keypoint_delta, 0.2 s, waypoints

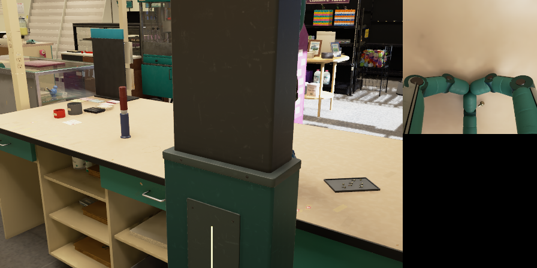R 245 547 1193, 0 100 0, -39 0 92, 5, tips 0 -11 135, 8 5 135, -10 6 135. Base. Camera 543, 0 28 96, 100 1 0

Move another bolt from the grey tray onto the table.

R504487500503500491495500510t500495501i505503501m495503501 B500500500
